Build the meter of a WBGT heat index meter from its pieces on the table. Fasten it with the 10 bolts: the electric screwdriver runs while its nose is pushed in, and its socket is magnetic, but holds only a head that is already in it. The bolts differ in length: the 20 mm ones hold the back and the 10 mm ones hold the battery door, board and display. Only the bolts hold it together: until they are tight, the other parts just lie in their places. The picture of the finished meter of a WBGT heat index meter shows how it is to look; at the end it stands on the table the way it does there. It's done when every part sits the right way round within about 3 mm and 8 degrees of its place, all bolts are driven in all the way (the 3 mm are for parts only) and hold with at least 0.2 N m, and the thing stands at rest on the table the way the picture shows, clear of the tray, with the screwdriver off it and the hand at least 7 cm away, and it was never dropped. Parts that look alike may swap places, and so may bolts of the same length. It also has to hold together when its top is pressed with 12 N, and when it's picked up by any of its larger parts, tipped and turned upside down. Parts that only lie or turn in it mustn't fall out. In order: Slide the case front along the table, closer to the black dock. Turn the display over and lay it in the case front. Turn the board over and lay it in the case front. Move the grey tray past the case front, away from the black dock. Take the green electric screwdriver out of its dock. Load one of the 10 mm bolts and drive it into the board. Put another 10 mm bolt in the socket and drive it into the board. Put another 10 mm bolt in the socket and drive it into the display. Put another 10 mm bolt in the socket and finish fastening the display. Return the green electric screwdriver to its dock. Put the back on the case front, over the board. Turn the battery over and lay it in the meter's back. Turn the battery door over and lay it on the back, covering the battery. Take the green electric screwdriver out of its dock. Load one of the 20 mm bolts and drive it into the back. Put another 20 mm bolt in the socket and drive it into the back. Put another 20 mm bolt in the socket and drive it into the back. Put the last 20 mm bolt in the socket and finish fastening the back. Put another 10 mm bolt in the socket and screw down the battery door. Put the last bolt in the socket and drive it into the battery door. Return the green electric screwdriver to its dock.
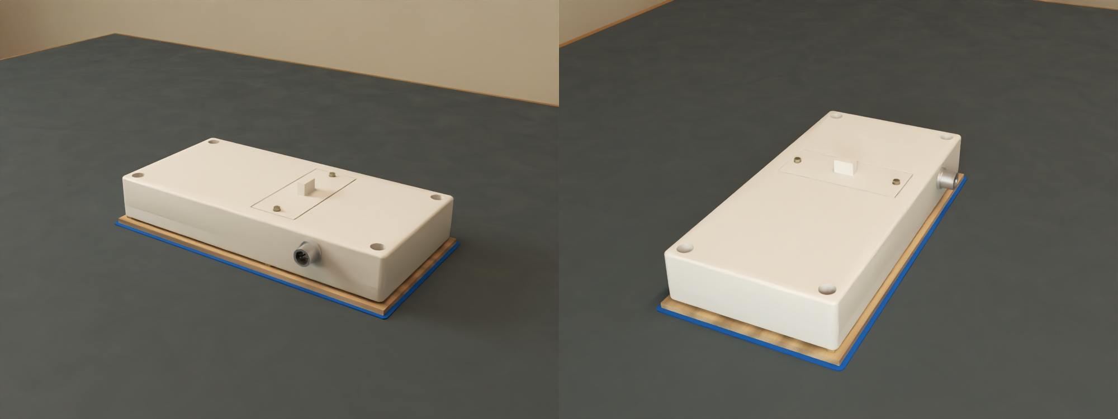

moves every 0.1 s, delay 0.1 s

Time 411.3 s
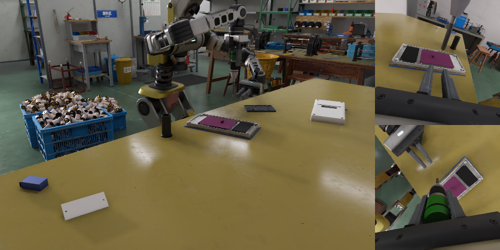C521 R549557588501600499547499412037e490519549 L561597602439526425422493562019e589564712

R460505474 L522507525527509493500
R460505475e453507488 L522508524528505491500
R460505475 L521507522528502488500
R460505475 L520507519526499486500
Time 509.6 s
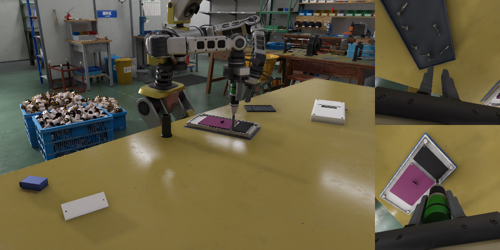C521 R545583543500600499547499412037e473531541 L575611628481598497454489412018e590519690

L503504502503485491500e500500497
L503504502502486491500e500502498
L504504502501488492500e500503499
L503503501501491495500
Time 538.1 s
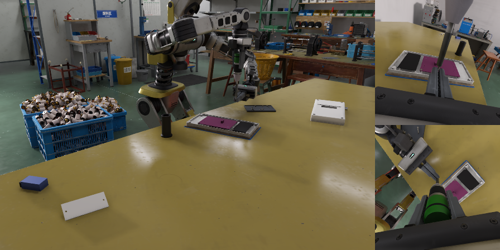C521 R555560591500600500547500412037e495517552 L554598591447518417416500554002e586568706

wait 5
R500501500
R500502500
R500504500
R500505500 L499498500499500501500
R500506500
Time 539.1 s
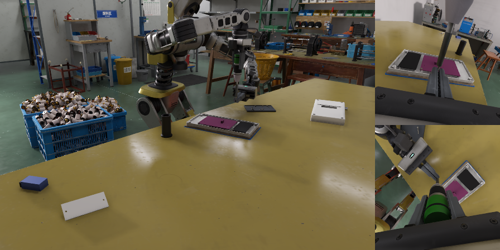C521 R555561591500600500547500412037e495518552 L554599591447518417416499554002e586568706

R500506500
R500507500
R500507501
hold
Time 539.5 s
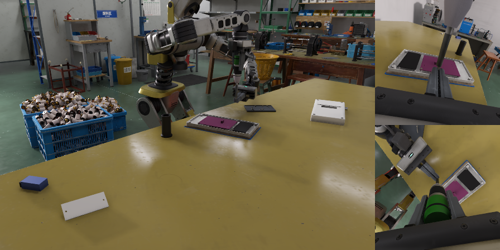C521 R555562591500600500547500412037e495518551 L554599591447518417416499554002e586569706

L500497500
hold
R500502500
R500499500
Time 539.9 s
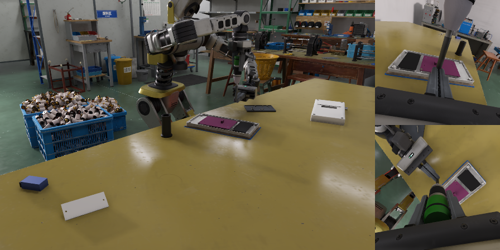C521 R555563591500600500547500412037e495519551 L554599591447517417416499554002e586569706

R500497500
hold
hold
hold
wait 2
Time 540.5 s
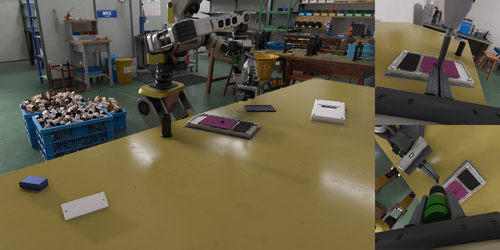C521 R555562591500600500547500412037e495518552 L554598591447517417416499554002e586569706

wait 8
L500499500500500500516
hold
hold
hold
hold
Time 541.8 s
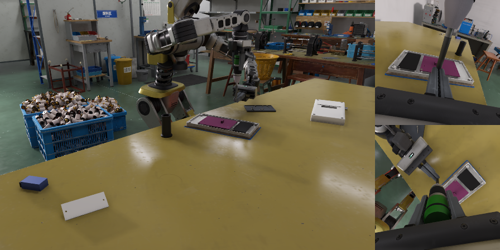C521 R555562591500600500547500412037e495518552 L554598591447517417416499554002e586568706

hold
hold
hold
hold
R500493500 L503500505
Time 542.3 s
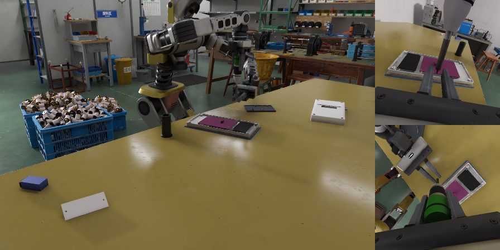C521 R555562591500600500547500412037e495518551 L554598591446517417416499554018e586569706

R500486500 L507497512
R502484496 L512490519
R506487488e497493501 L516480525e508482524
R511494475 L516474524
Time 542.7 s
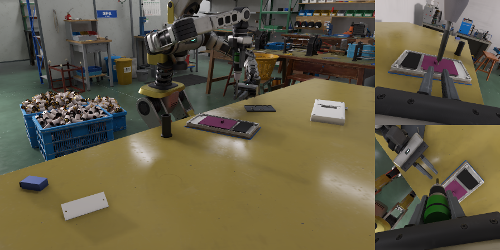C521 R555558591500600500547500411037e495517552 L557596595447517417416499554018e587567711

R515502463 L512472520
R518508456 L508476513
R519510454 L505483508
R517513459 L502491504
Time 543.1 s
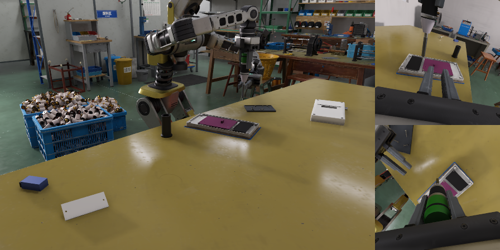C521 R561559576500600500547500412037e495518551 L563585604447517417416499554018e590558720

R514517468 L501497502
R510520478
R506522487 L500500500
R503522494
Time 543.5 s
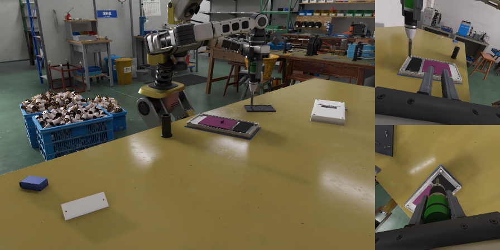C521 R568566562500600500546500411037e497522551 L563583605447517417416499554018e590557721

R501518498
R500510500
R500503500
hold
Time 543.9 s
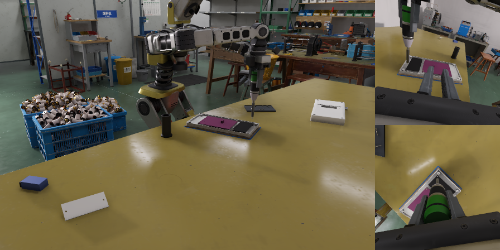C521 R568574560500600500547500412037e497526551 L563583605447517417416499554018e590557721

hold
hold
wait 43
R501503501
R502507501
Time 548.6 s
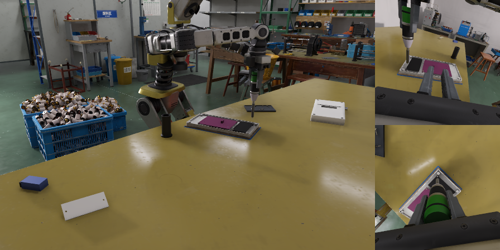C521 R568574560500600500547500412037e497526551 L563583605447517417416499554018e590557721

R502508501
R501506501
R501504501
R500502501
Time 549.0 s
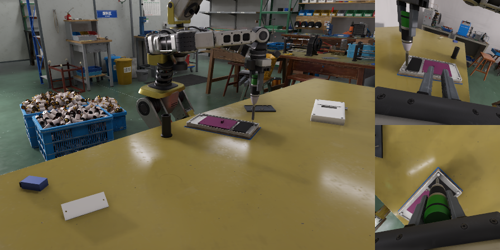C521 R569578560500600500547500411037e497528551 L563583605447517417416499554018e590557721

R500502501
R500502500
hold
hold
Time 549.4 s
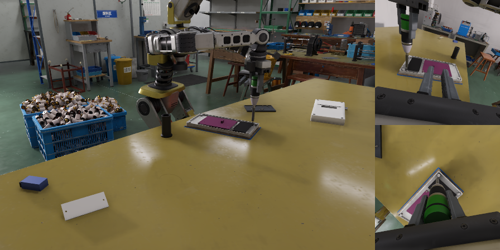C521 R569579560500600500547500411037e498528551 L563583605447517417416499554018e590557721

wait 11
R499499500
R499500500
hold
R500501500
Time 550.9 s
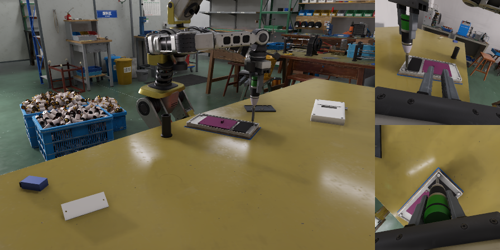C521 R569579560500600500547500412037e497528551 L563583605447517417416499554018e590557721

R500501500
R500501500
R500501500
hold
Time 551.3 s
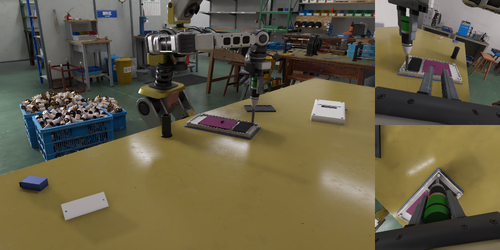C521 R569580560500600500547500412037e497529551 L563583605447517417416499554018e590557721

R500500500
hold
hold
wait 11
R500500500
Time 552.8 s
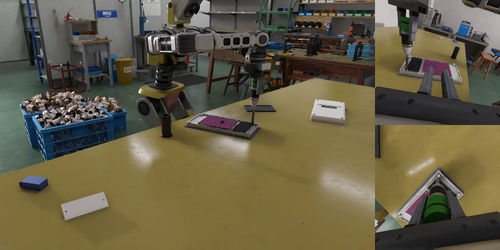C521 R569581560500600500547500411037e497529551 L563583605447517417416499554018e590557721

hold
R500500500
R500501500
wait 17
R500503500
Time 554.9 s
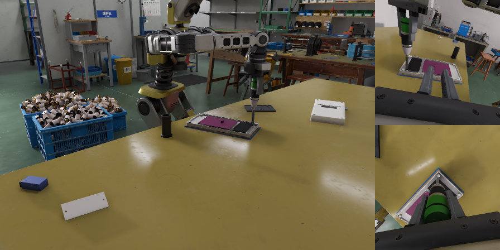C521 R569581560500600500547500412037e497529551 L563583605447517417416499554018e590557721

R500505500
R500506500
R500506500
hold
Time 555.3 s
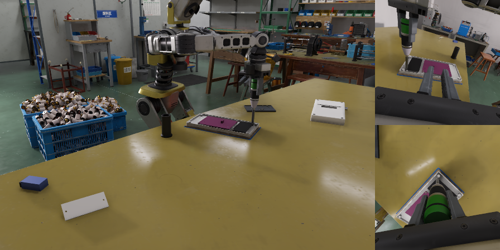C521 R569582560500600499547499411037e497530551 L563583605447517417416499554018e590557721

hold
hold
R500505500
hold
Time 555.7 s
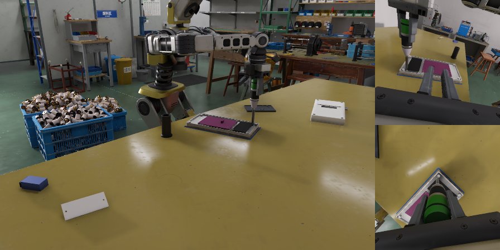C521 R569582560500600499547499411037e497530551 L563583605447517417416499554018e590557721

hold
hold
hold
hold
